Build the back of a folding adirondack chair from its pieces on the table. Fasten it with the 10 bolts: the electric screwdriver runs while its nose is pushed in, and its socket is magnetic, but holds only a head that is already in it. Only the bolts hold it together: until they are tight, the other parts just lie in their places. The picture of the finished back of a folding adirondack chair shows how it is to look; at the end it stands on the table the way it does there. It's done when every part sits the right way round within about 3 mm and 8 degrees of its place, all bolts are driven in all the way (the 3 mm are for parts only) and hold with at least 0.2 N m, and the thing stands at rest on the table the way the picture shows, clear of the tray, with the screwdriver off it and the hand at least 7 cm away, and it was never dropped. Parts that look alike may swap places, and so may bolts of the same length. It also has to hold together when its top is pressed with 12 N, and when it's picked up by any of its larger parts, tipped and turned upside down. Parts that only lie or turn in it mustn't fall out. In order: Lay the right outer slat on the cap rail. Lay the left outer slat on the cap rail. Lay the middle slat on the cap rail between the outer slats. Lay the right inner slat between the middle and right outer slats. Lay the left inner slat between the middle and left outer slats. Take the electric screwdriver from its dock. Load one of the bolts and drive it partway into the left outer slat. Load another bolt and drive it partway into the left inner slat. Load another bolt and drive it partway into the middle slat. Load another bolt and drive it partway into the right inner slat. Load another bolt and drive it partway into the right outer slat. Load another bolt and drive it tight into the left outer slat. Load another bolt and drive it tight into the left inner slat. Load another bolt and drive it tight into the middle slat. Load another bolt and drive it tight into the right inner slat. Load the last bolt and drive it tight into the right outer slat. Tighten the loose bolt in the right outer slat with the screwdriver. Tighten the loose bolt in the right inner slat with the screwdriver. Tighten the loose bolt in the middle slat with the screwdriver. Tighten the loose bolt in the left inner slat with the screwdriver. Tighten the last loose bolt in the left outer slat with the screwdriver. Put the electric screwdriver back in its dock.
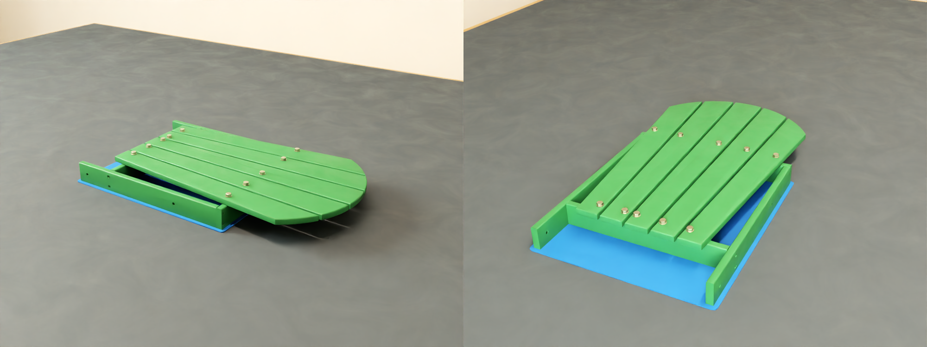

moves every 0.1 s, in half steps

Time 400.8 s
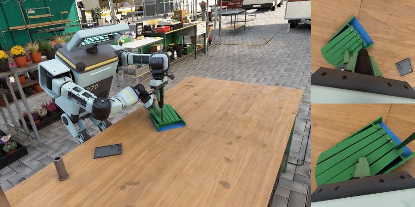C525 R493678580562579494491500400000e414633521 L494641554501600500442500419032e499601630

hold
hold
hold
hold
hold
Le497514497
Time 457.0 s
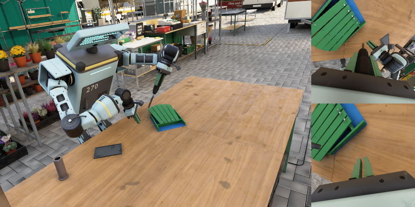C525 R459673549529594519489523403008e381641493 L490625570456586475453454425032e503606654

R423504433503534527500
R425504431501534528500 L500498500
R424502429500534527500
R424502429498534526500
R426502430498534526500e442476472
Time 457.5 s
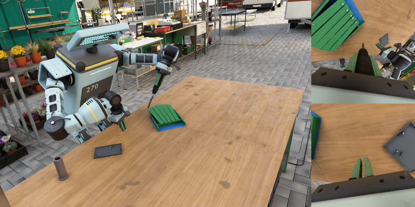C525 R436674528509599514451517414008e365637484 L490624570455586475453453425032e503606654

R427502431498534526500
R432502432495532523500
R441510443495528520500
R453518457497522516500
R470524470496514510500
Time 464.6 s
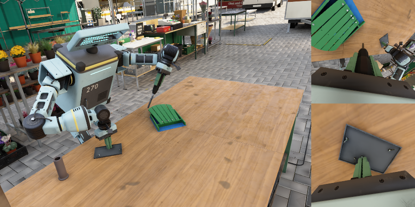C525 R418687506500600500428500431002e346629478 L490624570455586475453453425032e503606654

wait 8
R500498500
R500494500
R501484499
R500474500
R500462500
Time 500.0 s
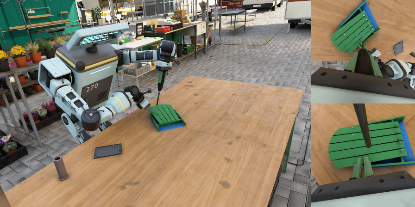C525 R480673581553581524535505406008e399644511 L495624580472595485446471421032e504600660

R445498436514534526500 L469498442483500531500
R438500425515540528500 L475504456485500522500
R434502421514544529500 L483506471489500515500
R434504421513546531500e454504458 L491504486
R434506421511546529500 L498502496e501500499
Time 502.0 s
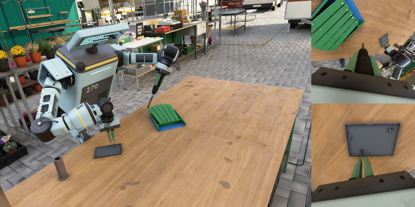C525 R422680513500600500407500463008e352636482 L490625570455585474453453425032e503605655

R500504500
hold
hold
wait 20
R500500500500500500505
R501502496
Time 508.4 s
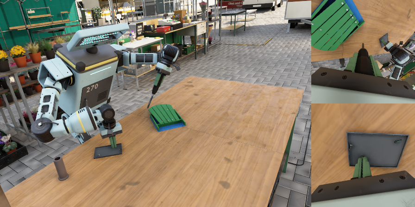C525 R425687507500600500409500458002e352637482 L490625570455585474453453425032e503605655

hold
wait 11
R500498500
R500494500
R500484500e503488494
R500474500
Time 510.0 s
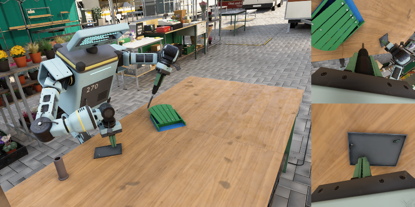C525 R425684507500600500409500458002e352636482 L490625570455585474453453425032e503605655

R500466500
R500458500
R504456504501494499500
R510460512503486494500
R521468527505476488500
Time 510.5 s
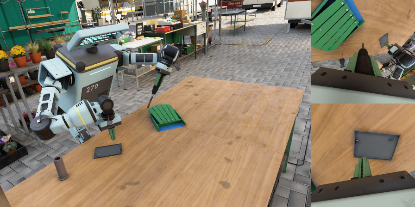C525 R426674509503600501413504452002e354633480 L490625570455585474453453425032e503605655

R530476538508466483500
R538482545509458478500
R542486549507452474500
R542488552504450471500
R542488552503452470500
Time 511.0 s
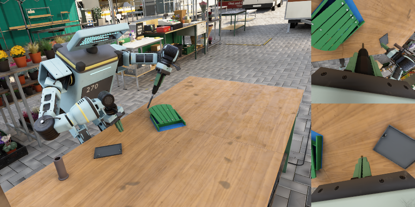C525 R437669522523597513443524421002e357634481 L490625570455585474453453425032e503605655

R542488552501452469500
R542488549499452469500
R541488550497454468500
R542486552494456465500
R542486552491458465500e515508508
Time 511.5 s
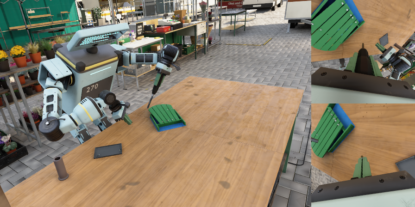C525 R449666536543587524491530405002e361637484 L490625570455585474453453425032e503605655

R542486552491458465500
R542486552490458464500
R542486552487460461500
R541486550485462460500
R541486550485464462500
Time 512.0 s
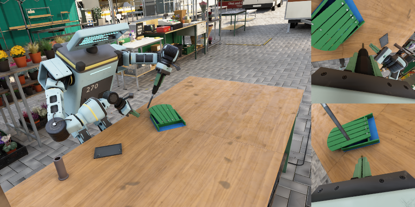C525 R460662550560573534536514408002e366641487 L490625570455585474453453425032e503605655

R539490543486472468500
R537494536489480474500e525508512
R531502528494488483500
R525506517498494493500
R516506512500498497500
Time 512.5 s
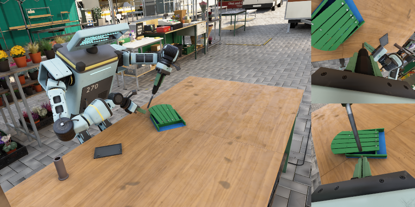C525 R469662558566564538550500413002e373643490 L490625570455585474453453425032e503605655

R510504507
hold
hold
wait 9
L499500499
L496504499
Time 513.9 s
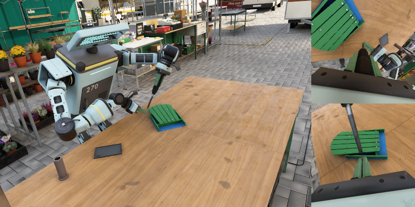C525 R470662559567564538549500413002e374644491 L489625570455585474453453425032e503605655

L494508497
L494508497
L494508497
L494508497
L494508497
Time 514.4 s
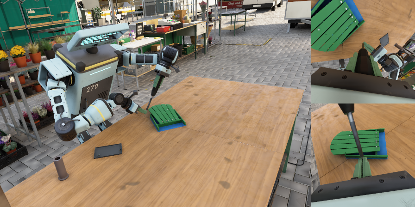C525 R469663559566565538549500413002e374644491 L488627569455585474453453425032e503606655

L494508497
L497508497
hold
L497506500
hold
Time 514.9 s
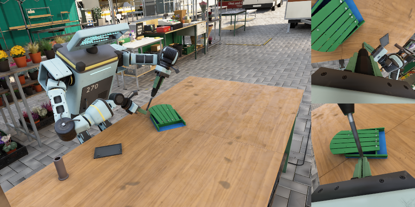C525 R469663558566565537549500413002e374644491 L488628569454585474454452425032e503607655

L494506500
hold
hold
L494506497
hold
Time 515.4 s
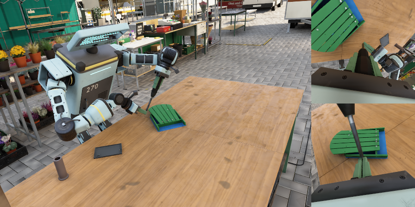C525 R469663558566565537549500413001e374644491 L487629569455585474453453425032e503607655

hold
L496504496
hold
L497504497
L497506497
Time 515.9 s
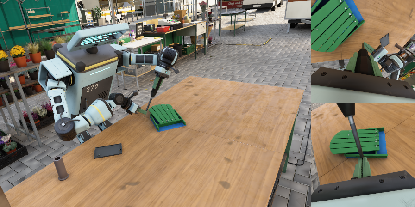C525 R469663558566565537549500413001e374644491 L487629568455585475453453425032e503607655

hold
L496506499
L497500500
L500496503
hold
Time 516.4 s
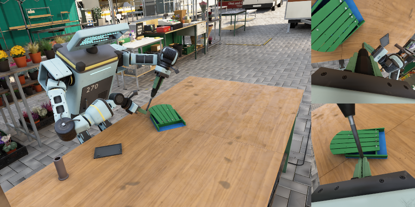C525 R469663559566565538549500413001e374644491 L487629569455585474453453425032e503607655

R501494501
hold
hold
Le495528487
hold
hold
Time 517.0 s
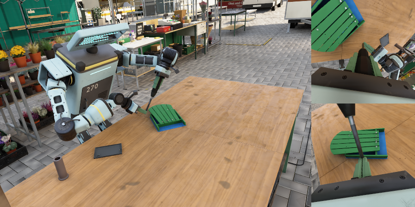C525 R469663559566565538549500413001e374644491 L487629569454585474454453425032e503611654

hold
hold
hold
hold
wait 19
R501496501501500499521
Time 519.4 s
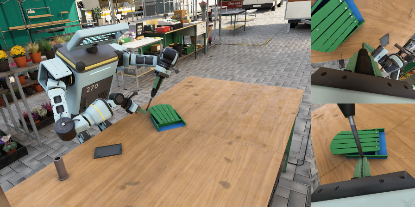C525 R469663559566565538549500413001e374644491 L487629569454585474454453425032e503611654

hold
hold
hold
R500502500
hold
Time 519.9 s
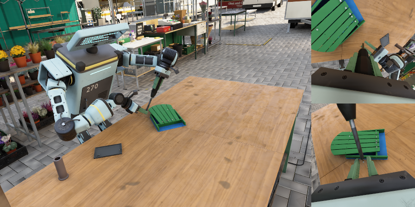C525 R470662559567564538549500413022e374644491 L487629569455585474453453425032e503611654

R499500499 L501494501
R496498499 L503492503
R491494498 L507488504
R488494495499500501500 L510480507501500499500
R490496499497502503478 L513478515504500496500
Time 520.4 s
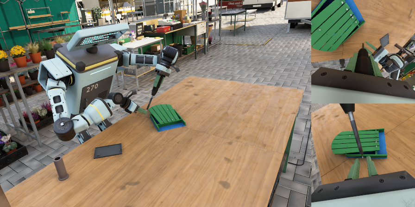C525 R468661558566565538549500413022e373643491 L489626570455586475453454425032e503609654

R501504511497502506500 L515484528507500490500
R517514529495504509500 L516496542509500481500
R536524546494506513500 L515508552514500472500
R547530559494506513500 L514516559518500468500e503468538
R552532561494506513500 L513520563520500466500e502460542
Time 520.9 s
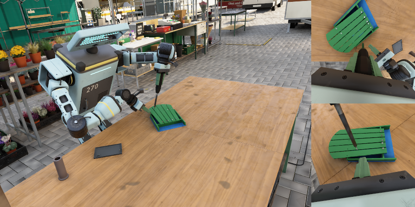C525 R476667569561573532545501411000e385645499 L493628583477596487445476420032e504604661

R549530556494506513500 L511522562518500468500e498462541
R543528547493506510500 L510522555518500471500e497468536
R531530537495504509500 L508522545514500475500
R518532522497502506500 L506520529509500484500
R510520509499502501500 L504512517505500491500
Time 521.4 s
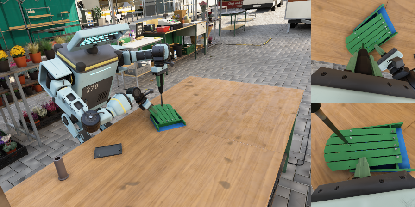C525 R485674579556579526542500409000e399646512 L495634594499600499442498419032e503598669

R503516503 L502510507
R500510500 L499506501
R500508500
R500508500
R500506500
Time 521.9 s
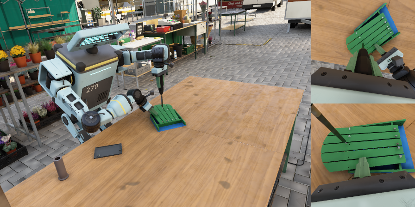C525 R485678579556579526542500409000e399648513 L495636595500600500442500419032e503598670

R500506500
R500506500
R500506500
hold
hold
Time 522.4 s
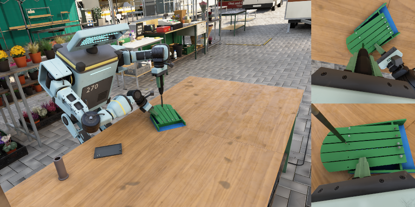C525 R485678579556579526542500409000e399648513 L495636595500600500442500419032e503598670

hold
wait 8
L501498499
L504502498
L506508497
L504510498
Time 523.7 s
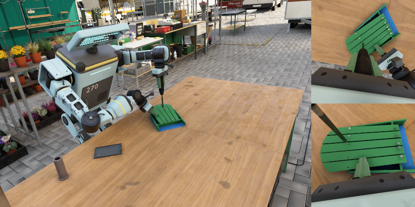C525 R485678579556579526542500409000e398648513 L496637595500600500442500419032e503599670

L504508498
L504504498
L501502499
L500502500
hold
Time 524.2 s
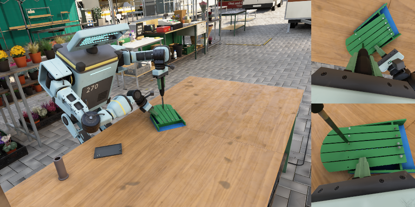C525 R485678579556579526542500409000e398648513 L497639595500600500442500419032e503600670

L500502500
L500502500
L500502500
hold
L500502500
hold
hold
hold
hold
L500500500
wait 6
L500502500
hold
hold
L501500499
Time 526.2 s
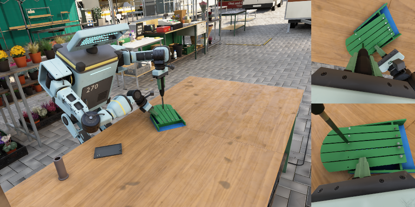C525 R485678579556579526542500409000e398648513 L497639595500600500442500419032e503600670

hold
hold
hold
hold
Le496578480
hold
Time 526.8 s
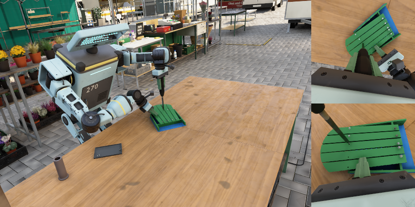C525 R485678579556579526542500409000e398648513 L496639594500600500442500419032e503605668

hold
L500500503
L499500504
hold
L499500499
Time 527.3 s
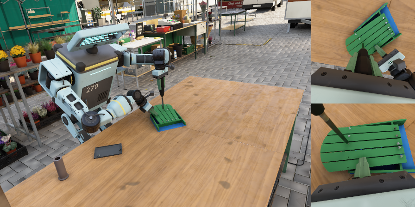C525 R485678579556579526542500409000e398648513 L497639595500600500442500419032e502610668

hold
L500500497
L503502497
L503502497
L504502498
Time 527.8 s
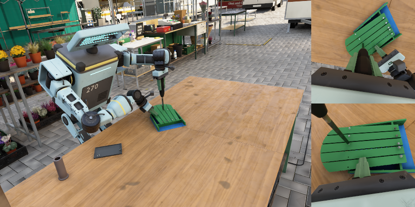C525 R485678579556579526542500409000e398648513 L497640594500600500442500419032e502610667

hold
L503502503
hold
L500502503
L497502503
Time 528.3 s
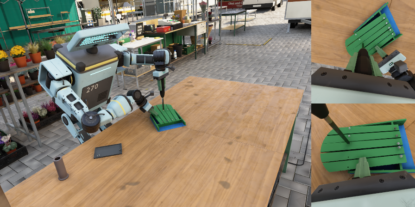C525 R485678579556579526542500409000e398648513 L497641595500600500442500419032e502611668

L496502502
hold
L497502497
L496502496
L500502497
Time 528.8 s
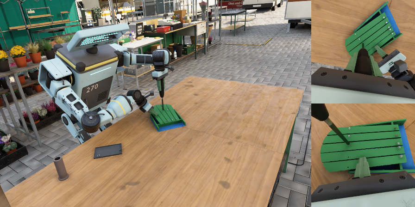C525 R485678579556579526542500409000e398648513 L496641595500600500442500419032e502611667

L503500500
L504500501
hold
hold
hold
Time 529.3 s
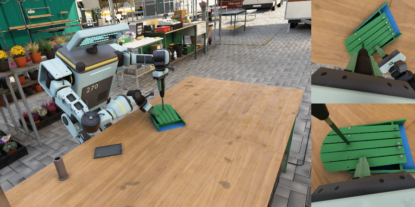C525 R485678579556579526542500409000e398648513 L497641595499600500442499419032e502611668

hold
hold
Le495532487
hold
hold
L501500499
